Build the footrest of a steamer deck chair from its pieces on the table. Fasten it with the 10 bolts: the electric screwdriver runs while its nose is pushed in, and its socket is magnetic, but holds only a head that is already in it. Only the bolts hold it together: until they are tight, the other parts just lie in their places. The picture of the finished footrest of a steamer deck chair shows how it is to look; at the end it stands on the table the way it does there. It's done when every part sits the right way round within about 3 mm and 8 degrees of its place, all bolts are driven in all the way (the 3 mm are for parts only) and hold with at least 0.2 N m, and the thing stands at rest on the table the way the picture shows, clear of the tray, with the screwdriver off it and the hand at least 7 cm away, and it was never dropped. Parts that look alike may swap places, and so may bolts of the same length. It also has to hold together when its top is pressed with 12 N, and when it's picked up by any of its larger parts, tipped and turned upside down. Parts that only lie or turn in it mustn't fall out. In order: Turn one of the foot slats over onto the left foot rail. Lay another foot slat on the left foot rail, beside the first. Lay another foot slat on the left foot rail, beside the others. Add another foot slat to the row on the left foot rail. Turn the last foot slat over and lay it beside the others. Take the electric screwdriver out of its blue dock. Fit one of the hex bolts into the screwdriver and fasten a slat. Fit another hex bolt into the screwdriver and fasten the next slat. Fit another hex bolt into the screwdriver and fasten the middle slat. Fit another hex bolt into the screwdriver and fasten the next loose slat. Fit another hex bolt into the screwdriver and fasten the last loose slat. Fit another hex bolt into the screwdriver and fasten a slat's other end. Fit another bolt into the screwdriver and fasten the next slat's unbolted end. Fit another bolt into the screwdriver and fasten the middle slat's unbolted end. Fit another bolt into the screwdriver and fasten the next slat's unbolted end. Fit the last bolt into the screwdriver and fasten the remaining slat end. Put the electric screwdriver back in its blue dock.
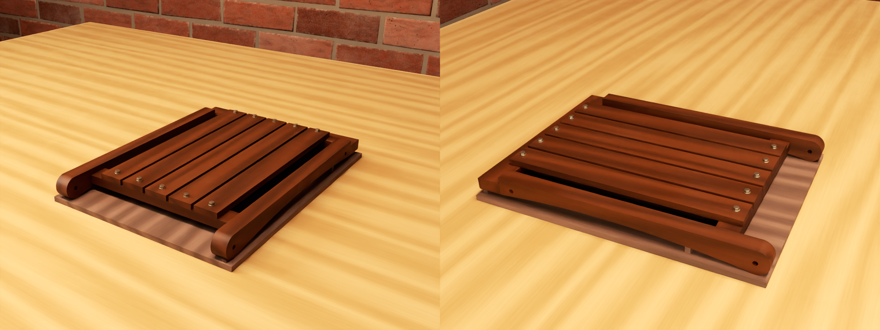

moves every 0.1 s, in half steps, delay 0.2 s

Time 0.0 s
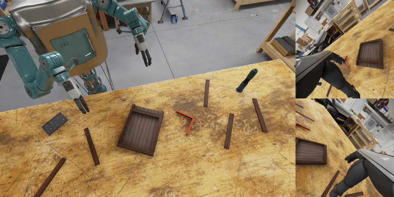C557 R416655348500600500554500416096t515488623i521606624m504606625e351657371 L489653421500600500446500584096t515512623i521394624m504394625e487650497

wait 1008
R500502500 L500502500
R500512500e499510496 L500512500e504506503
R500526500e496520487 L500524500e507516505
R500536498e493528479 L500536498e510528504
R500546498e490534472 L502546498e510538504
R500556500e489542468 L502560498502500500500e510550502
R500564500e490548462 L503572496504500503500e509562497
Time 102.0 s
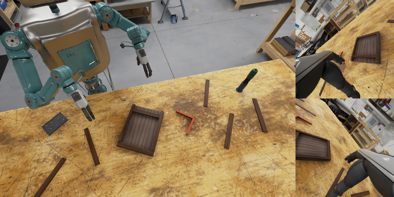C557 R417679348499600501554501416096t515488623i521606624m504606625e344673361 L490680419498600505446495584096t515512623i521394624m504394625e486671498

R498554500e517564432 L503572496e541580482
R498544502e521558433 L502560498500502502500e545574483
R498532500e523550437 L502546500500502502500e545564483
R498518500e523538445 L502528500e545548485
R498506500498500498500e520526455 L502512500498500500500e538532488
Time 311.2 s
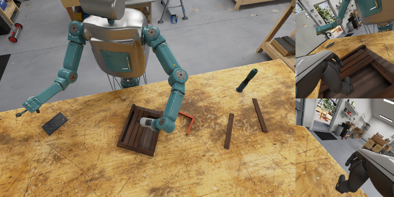C557 R305721379475597501449486585021t516522606i517572608m507544574e362688422 L497720345495598521598509481023t516479607i517427608m507457574e542665394

L586494494495482493500e544480526
L578494495497482493500
L565494497497484493500
L545496497497490495500
L527498498498494498500
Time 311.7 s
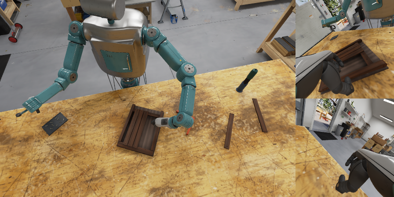C557 R305721379475597501449486585021t516522606i517572608m507544574e362688422 L518718344498599517600502497023t516479607i517427608m507457574e553661400

L512500500
hold
hold
hold
hold
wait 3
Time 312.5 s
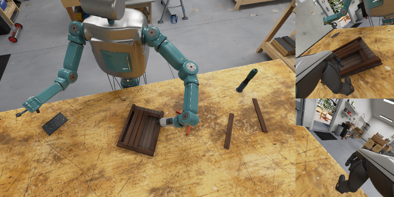C557 R305721379475597501449486585021t516522606i517572608m507544574e362688422 L522718344499599516600501500023t516479607i517427608m507457574e554661401

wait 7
B499501500
B498505499
B495511499
B492516498
B489522497
B486527496
B484532496
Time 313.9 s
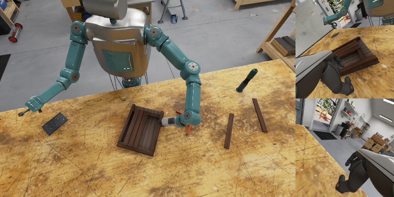C557 R310721381475597501449486585021t516522606i517572608m507544574e369688424 L527718345499599516600501499023t516479607i517427608m507457574e561661402

B482536496
B479541495
B477545494
L502500500 B476549493
B474553493
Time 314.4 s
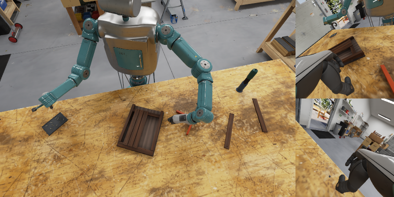C557 R329721390475597502451486586021t516522606i517572608m507544574e390688432 L545718349499599516600501497023t516479607i517427608m507457574e581661407

B472556493
B471558493
B470560492
B469563492
B468564492
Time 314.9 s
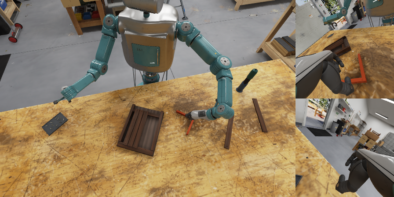C557 R359721402475597502453486587021t516522606i517572608m507544574e422688443 L574718356499599516600501495023t516479607i517427608m507457574e612661412

B468565492
B468565492
B468565491
B468565491
B468564492
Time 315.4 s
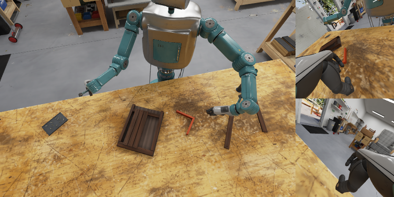C557 R395721415475597503456486589021t516522606i517572608m507544574e459688455 L608718362500599516600501492023t516479607i517427608m507457574e648661417

B469562492
B470560492
B471558493
B472555493
B474551493
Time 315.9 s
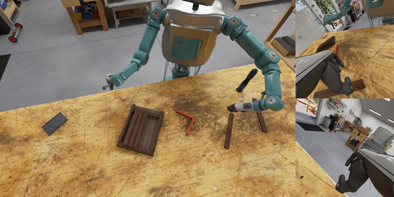C557 R430721427475597504459486590021t516522606i517572608m507544574e494688464 L641718368500599516599501488023t516479607i517427608m507457574e683661421

B476548494
B478544495
B480540495
B483536495
B485531496
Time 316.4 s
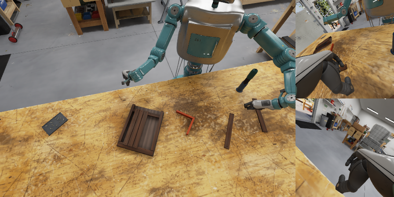C557 R457721436475597504461486591021t516522606i517572608m507544574e521688471 L667718371501599516599502486023t516479607i517427608m507457574e709661424

B487525497
B490520497
B493515498
B495509499
B498504500
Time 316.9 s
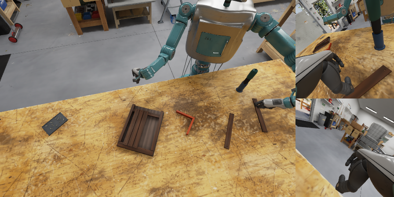C557 R472721440475597505462486592021t516522606i517572608m507544574e535688474 L681718373501599516599502485023t516479607i517427608m507457574e722661425

hold
hold
hold
hold
hold
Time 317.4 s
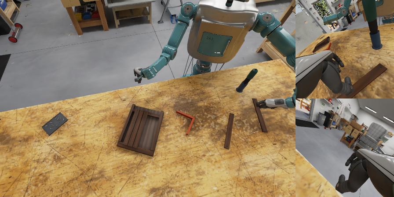C557 R474721440476597505462486592021t516522606i517572608m507544574e536688474 L682718373501599516599501485023t516479607i517427608m507457574e723661425

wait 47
L502504500
L504512501
L508528499500498500500
L514542500498496498500
L516552501498494498500
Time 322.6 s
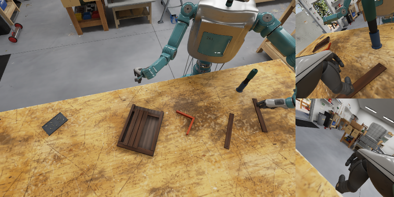C557 R474721440476597505462486592021t516522606i517572608m507544574e536688474 L683720373501599516599501485023t516479607i517427608m507457574e723662425

L516556501498494500500
L512552498498496500500
L508544499
L504532499
L502518500
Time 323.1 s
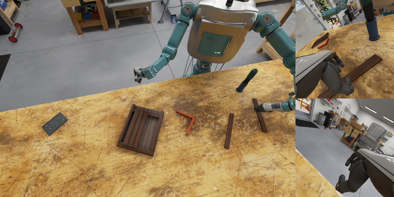C557 R474721440476597505462486592021t516522606i517572608m507544574e536688474 L687733373501599515599500489023t516479607i517427608m507457574e720667426

L500508500
hold
hold
hold
L500500500
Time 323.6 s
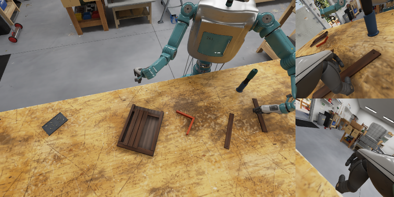C557 R474721440476597505462486592021t516522606i517572608m507544574e536688474 L687737373502599515599500489023t516479607i517427608m507457574e719668425

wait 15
L500502500
L500506500500498500500
L500510500
L500510500
L500508500
L500506500
L500506500
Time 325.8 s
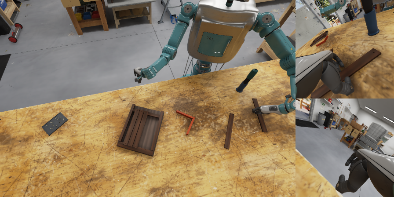C557 R474721440476597505462486592021t516522606i517572608m507544574e536688474 L687739373501599515599500490023t516479607i517427608m507457574e718669425

L500506500
L500506500
L500500500
hold
hold
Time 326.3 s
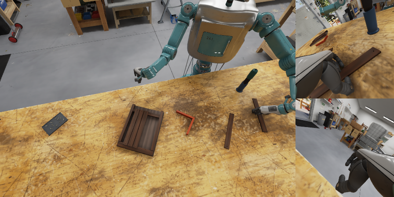C557 R474721441476597505462486592021t516522606i517572608m507544574e536688474 L687740373501599515599500490023t516479607i517427608m507457574e718670425

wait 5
L498498498
Lt501494500i501506500
Lt501489500i501511500
Lt500498499i500501499m500500499
Lt500501499i500499499m500500498
Lt500500499i500499499
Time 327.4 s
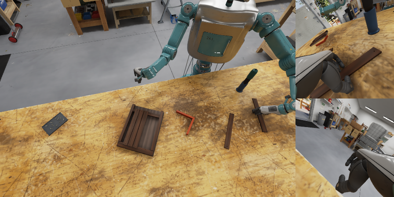C557 R474721440476597505462486592021t516522606i517572608m507544574e536688474 L687740372501599515599500490013t517473607i517433608m507457574e718670425

Lm500500498
hold
Li500501500
Lm500500499
hold
Lt500499500i500501500
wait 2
Lt501497499i501503499
Lt501495498i501505498m500500497
L500492500t501494498i501505498
L500478500i501506498m500500497
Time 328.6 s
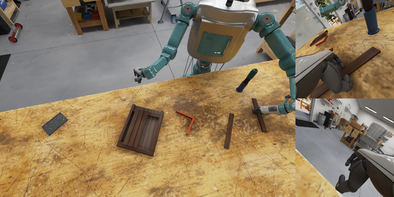C557 R474721440476597505462486592021t516522606i517572608m507544574e536688474 L687740372501599515599500490013t517473606i518433607m507456570e718670425

L500466500t500494498m500500497
L502464500m500500497
L502472500m500500497
Lm500499498
hold
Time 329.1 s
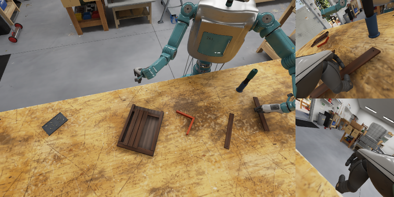C557 R474721440476597505462486592021t516522606i517572608m507544574e536688474 L687733373502599515599500490013t517473606i518433607m507456565e722667426

L498500500m500499499
hold
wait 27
Lt501494498
hold
hold
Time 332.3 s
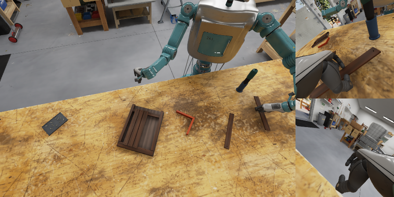C557 R474721440476597505462486592021t516522606i517572608m507544574e536688474 L687732373501599515599500490013t517473606i518433607m507455563e722666426

hold
hold
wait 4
L500496500
L498490500500498502500
L492480499502494502500
